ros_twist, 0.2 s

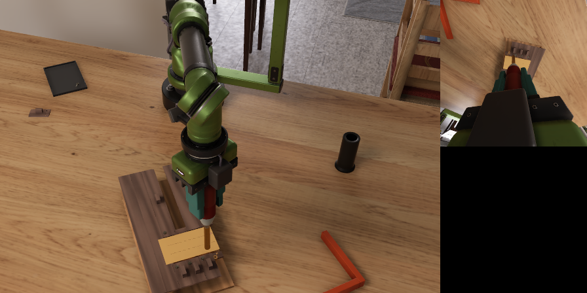R 522 212 213, -1 0 -100, 86 -51 0, 31. Camera 1050 395 856, -70 -21 -68, -29 96 1

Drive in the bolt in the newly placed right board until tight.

twist: {linear: {x: 0.022, y: -0.012, z: -0.038}, angular: {x: 0.00, y: 0.00, z: 0.00}}
gripper: {position: 0.000}
